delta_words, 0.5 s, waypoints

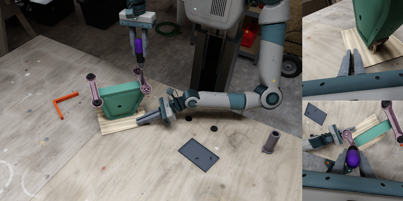R -42 636 926, 5 100 -9, -93 7 37, 33. L -50 954 839, -88 46 -10, -11 1 99, 8. Base. Camera 976, 0 70 72, 100 0 0

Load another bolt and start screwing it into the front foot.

R left 7 down 1 tipaway 1 tipright 1 close 11 L right 5 down 31 away 1 tipaway 1 tipright 5 open 1 B500500500
